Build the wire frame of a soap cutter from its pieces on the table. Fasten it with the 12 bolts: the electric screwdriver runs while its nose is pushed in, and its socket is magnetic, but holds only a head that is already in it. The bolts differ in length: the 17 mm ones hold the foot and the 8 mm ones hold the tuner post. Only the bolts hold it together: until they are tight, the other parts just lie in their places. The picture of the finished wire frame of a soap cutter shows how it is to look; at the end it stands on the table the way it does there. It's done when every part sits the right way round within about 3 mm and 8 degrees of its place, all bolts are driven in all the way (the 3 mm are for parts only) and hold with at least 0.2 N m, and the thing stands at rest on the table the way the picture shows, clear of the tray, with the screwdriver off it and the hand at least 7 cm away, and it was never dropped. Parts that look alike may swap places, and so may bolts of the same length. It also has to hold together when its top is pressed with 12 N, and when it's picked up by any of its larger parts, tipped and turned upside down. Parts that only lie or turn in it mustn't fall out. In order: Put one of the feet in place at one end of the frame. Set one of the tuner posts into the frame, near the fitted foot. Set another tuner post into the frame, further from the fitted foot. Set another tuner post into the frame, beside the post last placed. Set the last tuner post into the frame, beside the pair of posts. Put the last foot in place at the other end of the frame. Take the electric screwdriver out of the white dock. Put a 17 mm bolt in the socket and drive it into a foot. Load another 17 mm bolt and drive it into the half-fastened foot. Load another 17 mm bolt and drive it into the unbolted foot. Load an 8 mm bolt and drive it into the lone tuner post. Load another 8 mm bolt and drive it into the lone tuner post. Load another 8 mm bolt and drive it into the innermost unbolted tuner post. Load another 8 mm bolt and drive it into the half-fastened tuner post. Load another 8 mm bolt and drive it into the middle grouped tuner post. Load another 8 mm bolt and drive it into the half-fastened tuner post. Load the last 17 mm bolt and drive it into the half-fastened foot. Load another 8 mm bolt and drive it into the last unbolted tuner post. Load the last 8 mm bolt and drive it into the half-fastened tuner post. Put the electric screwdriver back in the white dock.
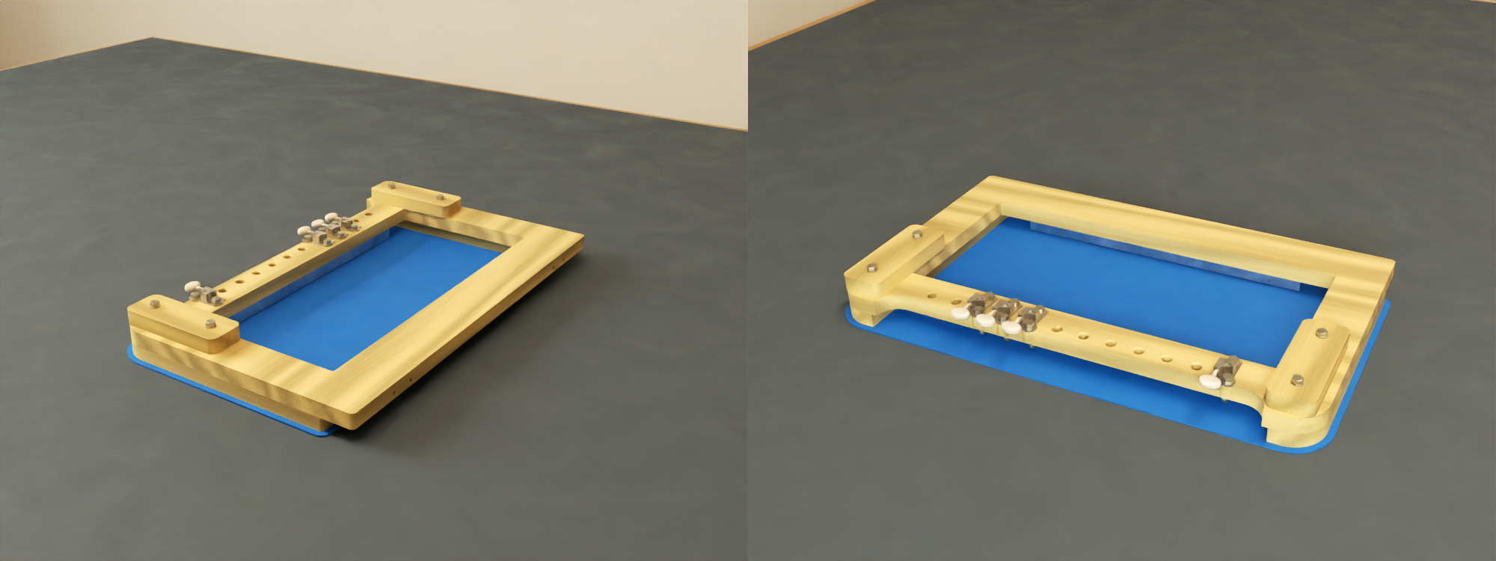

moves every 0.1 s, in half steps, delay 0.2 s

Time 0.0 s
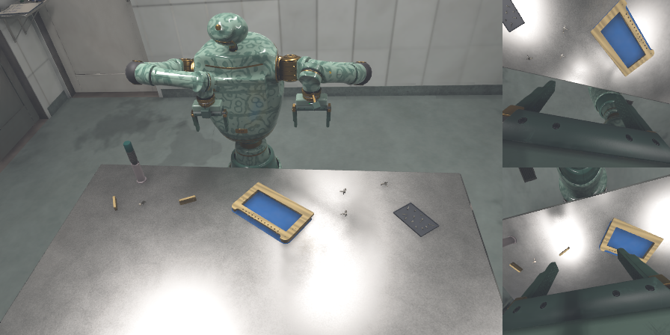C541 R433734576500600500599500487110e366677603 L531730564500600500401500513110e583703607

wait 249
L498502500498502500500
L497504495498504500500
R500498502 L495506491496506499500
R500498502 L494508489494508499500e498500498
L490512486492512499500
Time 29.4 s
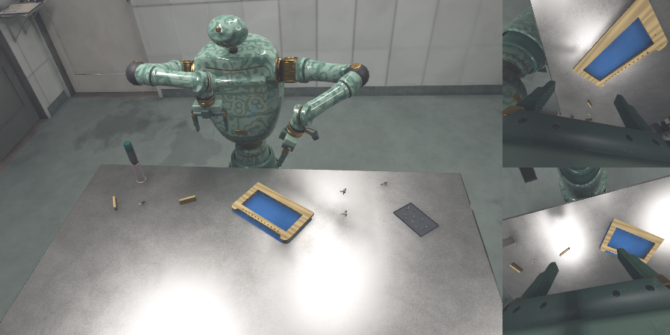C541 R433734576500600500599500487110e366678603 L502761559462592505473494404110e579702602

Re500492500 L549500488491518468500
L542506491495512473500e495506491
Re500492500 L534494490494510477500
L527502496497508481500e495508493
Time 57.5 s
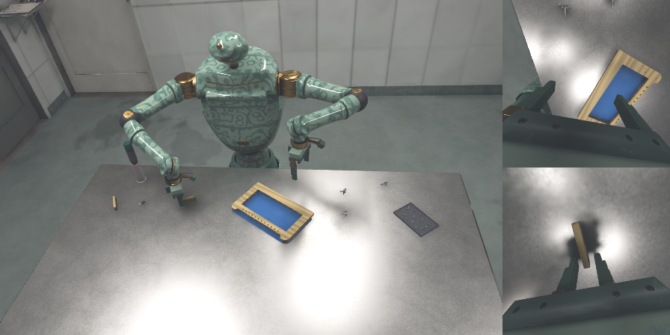C541 R386817557501600500529500404030e340735607 L519778555501600501453501412110e579726596

hold
hold
hold
hold
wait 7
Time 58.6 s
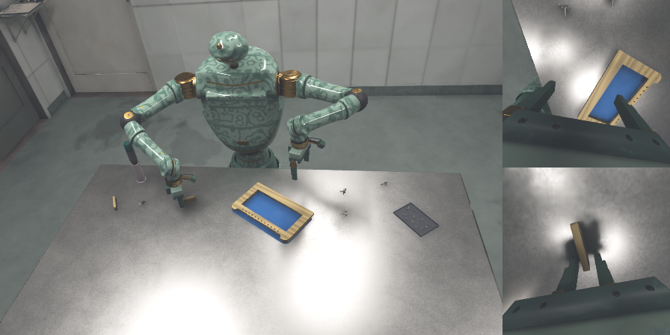C541 R386818557501600500529500404030e340735607 L519778555501600501453501412110e579726596

hold
hold
hold
hold
hold
hold
hold
R500500502500500500470
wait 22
R500498500 L500498500500498500460
R500492500 L496498499500496500460
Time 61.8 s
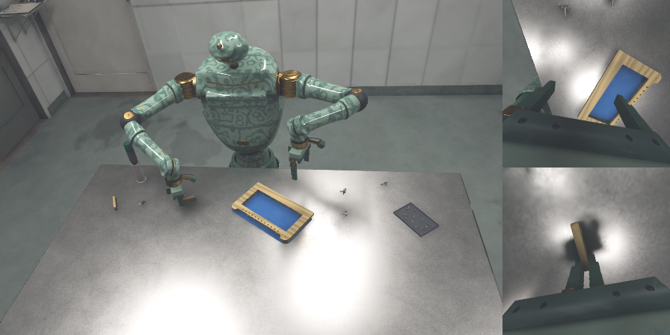C541 R386818557501600500529500404010e340735607 L519778555501600501453501412110e579726596

R500484500 L490498496502492502460
R500474500 L479496490503484507474
R500464500 L470494487506476511500
R507454497498498498500 L459494481510468514500
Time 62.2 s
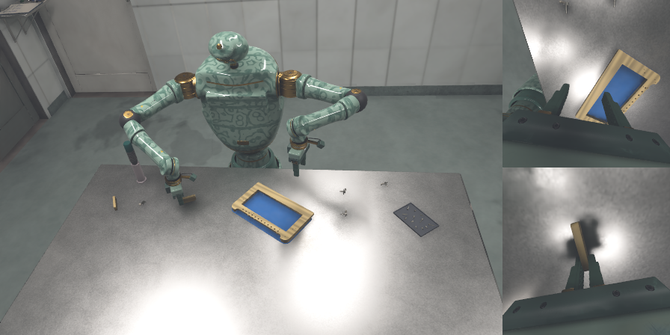C541 R386816557501600500529500404010e340734607 L517777555499600502458501409048e578726595

R515448494497496495500 L449494477512460514500
R531450487493492493500 L444492474514456515500
R548458482488486488500 L444492472516456515500
R566464473483482483500 L444492472516456515500
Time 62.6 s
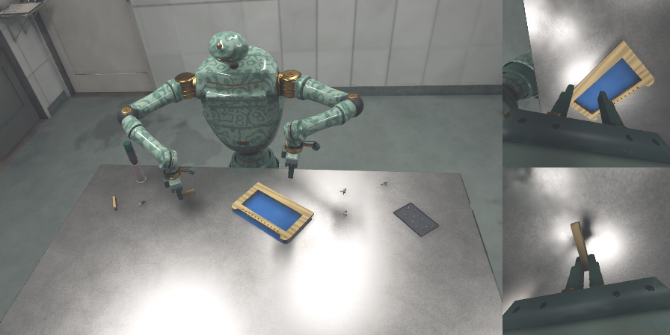C541 R388806556503600498531497405010e339730608 L508776550488599508482505402046e574728589

R577468466479478480500 L444490472518456515500
R583472463477476480500 L442490472520458514500
R587476464475476480500 L442490472520458514500
R589476464473476479500 L444490472522458512500
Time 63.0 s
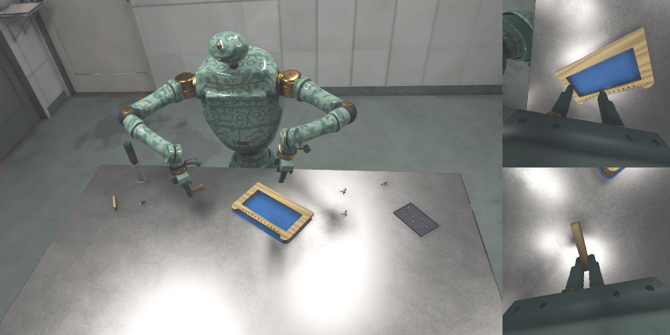C541 R402798550516598486543481412010e341729606 L496774543474596514514518403046e566731582

R590472463471476481500 L446490473525458510500
R592472463469476480500 L446490473527460511500
R590472461469478482500 L446490473527462511500
R588472462469480482500 L447492475527464509500
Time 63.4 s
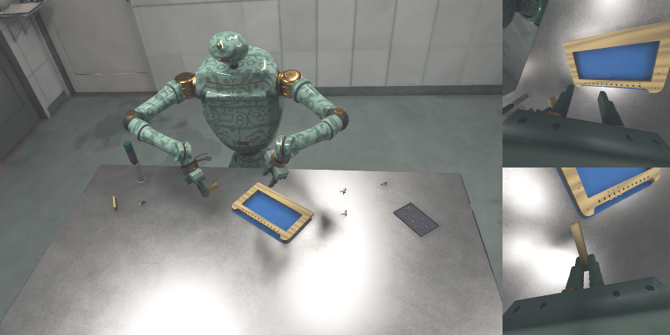C541 R421793542533590472553458427010e346732601 L483773537461590521541537417046e557735576

R587472464468480484500 L447494477525466506500
R587472464466480486500 L452498482521470506500
R586472462466482486500 L462502487517478505500
R577476466470484487500 L472508495511486504500
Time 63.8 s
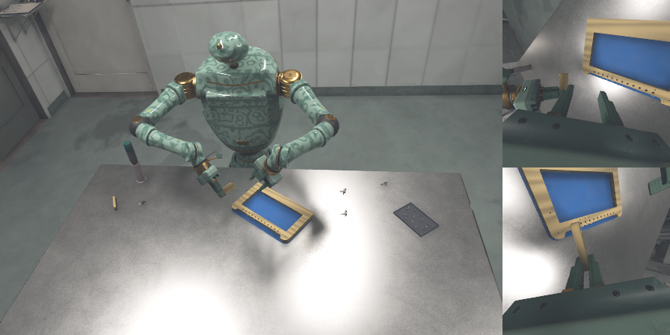C541 R441787534548578460557437447010e353736596 L472771531450582527557555439046e547738572

R564480472473486489500 L480512501506492501500
R546484481479492492500 L487512504
R532488489485496495500 L491510505
R515492494 L495506503
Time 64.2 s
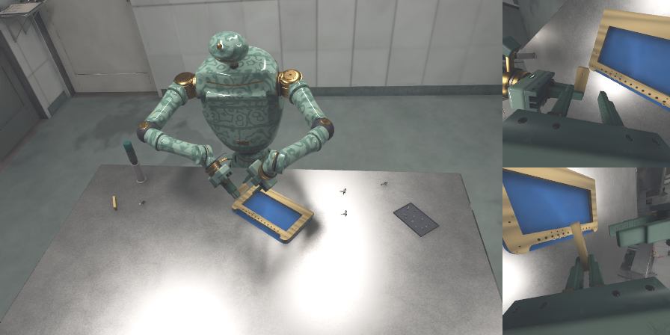C541 R456783527560564451556423468010e361741592 L466774530446579528562560449046e543740570

R506496499498498500500 L498504502
hold
R500498500
hold
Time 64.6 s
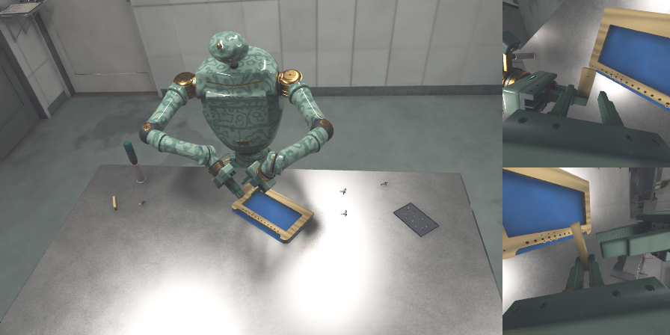C541 R459781526561561449555421473010e363742591 L465775531446579528562560449046e542741570

hold
R500500502
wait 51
L500500502500500502500
hold
L497502504
